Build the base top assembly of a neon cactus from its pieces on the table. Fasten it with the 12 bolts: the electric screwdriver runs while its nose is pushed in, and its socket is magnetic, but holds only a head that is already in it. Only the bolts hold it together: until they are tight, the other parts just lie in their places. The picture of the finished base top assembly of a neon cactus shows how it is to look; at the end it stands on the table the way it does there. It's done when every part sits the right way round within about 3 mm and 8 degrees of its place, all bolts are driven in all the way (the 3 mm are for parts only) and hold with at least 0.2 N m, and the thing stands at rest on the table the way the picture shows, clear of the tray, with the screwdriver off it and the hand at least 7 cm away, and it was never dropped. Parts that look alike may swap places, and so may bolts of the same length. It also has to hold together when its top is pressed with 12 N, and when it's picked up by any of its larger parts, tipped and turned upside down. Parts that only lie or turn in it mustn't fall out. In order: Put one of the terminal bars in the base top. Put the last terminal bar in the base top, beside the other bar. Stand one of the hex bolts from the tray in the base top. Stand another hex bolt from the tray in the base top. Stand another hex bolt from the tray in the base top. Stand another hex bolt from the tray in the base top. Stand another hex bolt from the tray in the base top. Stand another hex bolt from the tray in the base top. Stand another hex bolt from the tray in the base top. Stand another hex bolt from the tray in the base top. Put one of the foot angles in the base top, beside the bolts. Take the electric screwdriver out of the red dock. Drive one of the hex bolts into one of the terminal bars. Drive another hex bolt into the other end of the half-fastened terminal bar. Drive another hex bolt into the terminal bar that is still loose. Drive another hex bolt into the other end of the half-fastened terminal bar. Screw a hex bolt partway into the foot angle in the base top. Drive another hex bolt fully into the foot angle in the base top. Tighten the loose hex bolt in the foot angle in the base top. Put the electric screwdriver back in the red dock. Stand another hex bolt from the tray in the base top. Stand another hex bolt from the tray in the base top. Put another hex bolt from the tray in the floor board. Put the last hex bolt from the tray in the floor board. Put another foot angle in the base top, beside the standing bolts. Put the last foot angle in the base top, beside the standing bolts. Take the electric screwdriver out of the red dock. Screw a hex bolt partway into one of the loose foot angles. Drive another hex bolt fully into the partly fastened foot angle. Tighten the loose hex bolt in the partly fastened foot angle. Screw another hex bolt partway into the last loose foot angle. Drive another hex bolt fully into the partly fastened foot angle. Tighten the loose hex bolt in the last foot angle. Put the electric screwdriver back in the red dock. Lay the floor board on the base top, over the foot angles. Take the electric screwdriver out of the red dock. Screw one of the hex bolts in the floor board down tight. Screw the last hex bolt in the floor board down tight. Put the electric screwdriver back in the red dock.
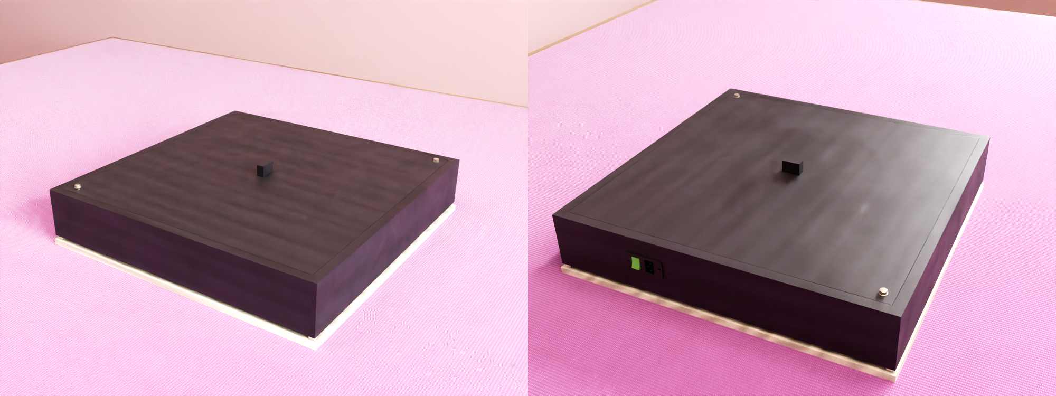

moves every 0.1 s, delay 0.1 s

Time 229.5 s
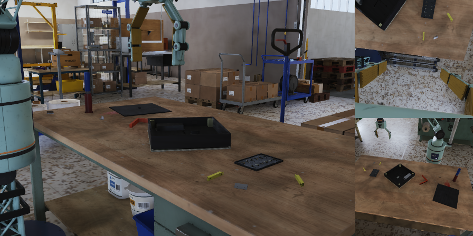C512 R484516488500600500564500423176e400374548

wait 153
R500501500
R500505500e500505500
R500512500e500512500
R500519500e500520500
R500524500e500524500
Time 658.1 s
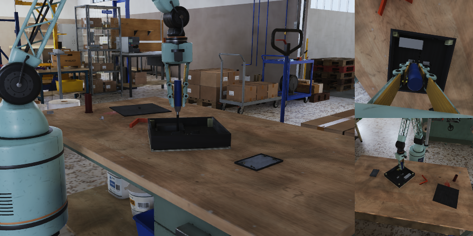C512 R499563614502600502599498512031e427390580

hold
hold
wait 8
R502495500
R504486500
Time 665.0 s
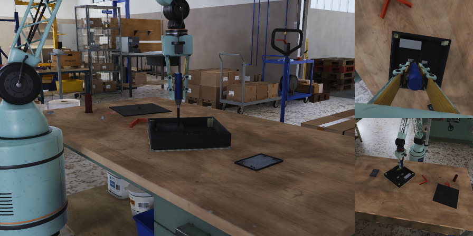C512 R497556614503600502599497512031e419386577

R497511499
R501506500
hold
hold
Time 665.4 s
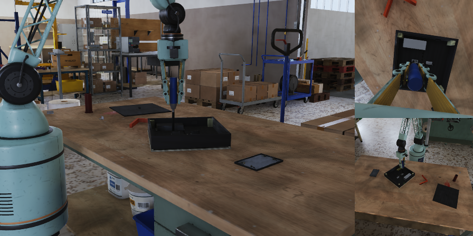C512 R495560613501600502599499512031e422387578

hold
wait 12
R500500500
R499501500
R499501499
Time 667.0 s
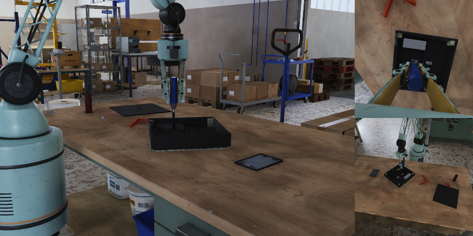C512 R495560613501600502599498512031e422388579

R499501499
hold
R500501500
hold
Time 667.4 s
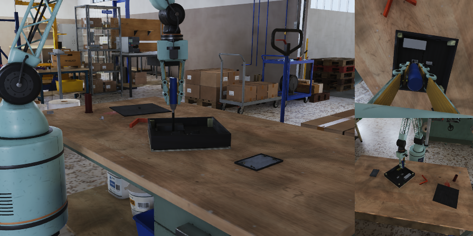C512 R494560613501600502599498512031e422388579

hold
hold
hold
hold
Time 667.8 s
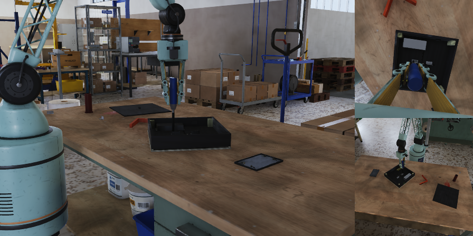C512 R495561613501600502599498512031e422388579

hold
R499497500
hold
hold
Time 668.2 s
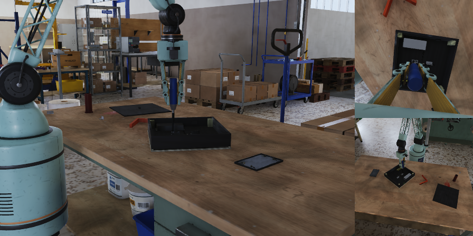C512 R494560613501600502599498512031e422388579

R500500500
hold
hold
hold
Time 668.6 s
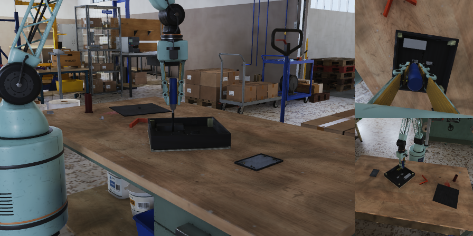C512 R494561613501600502599498512031e422388579

hold
hold
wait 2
R500501500
R500503500
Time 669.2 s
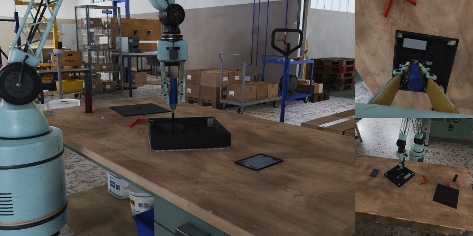C512 R494561613501600502599498512031e422388579

R500503501
R500502500
R500501500
hold
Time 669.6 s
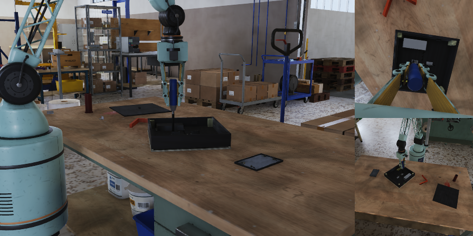C512 R494562613501600502599498512031e423388579

hold
hold
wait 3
R500500500
hold
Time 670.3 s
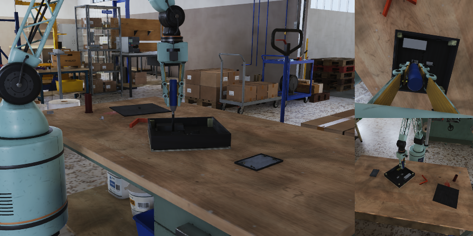C512 R494562613501600502599498512031e423388579

hold
hold
R499500501
R498500500
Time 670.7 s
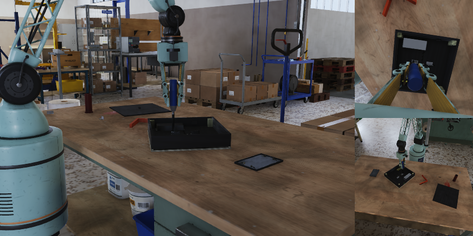C512 R494562613501600502599498512031e423388579

hold
R499500498
hold
R501500499
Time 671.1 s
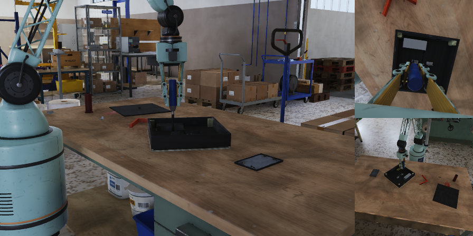C512 R494562613502600503599498512031e423388579

R502500500
hold
R501500501
R500500501
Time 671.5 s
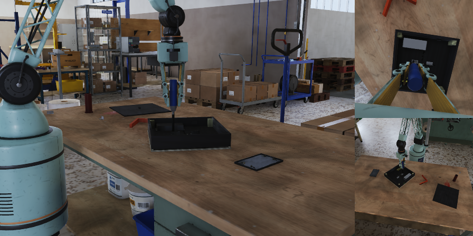C512 R495562613501600502599499512031e424388579

R499500501
R499500501
hold
R500500499
